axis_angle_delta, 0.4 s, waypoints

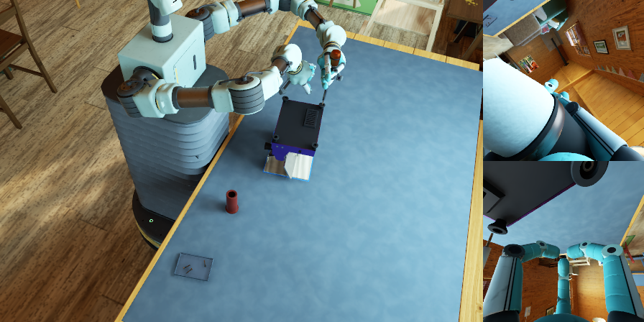R 477 243 994, 23 53 -82, -63 72 29, 14, tips 0 -15 133, 13 7 133, -12 8 132. L 579 112 1145, 24 -97 1, 97 24 0, 24, tips 0 -21 139, 13 -12 155, -18 -9 156. Base. Camera 718 -947 2034, -24 57 -79, 92 40 1

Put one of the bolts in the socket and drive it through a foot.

right position: 0.0 0.0 0.0; gripper: 1.4; thumb: 0.0 0.0 0.0; index: 0.0 0.0 0.0; middle: 0.0 0.0 0.0
left position: -0.3 0.3 -0.9; rotation: 0.97 0.24 -0.06 0.5; gripper: 2.9; thumb: 0.3 -2.0 -1.8; index: -0.1 1.2 -0.2; middle: 0.5 1.5 -0.5
base: 0.0 0.0 0.0
